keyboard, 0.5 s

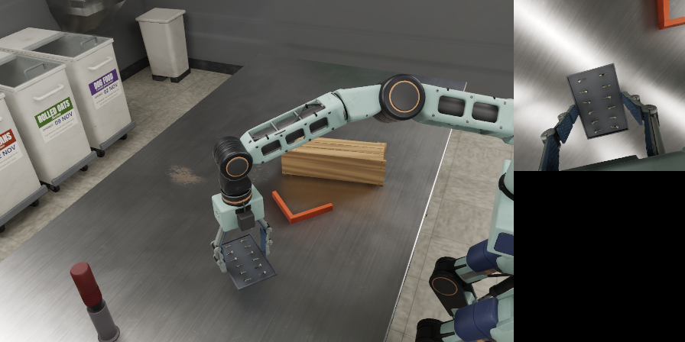R -78 772 715, 0 100 0, 90 0 43, 96. Base. Camera 859, -4 59 80, 100 6 0

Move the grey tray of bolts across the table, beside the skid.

> r1 x15 B 0 -10 0.0
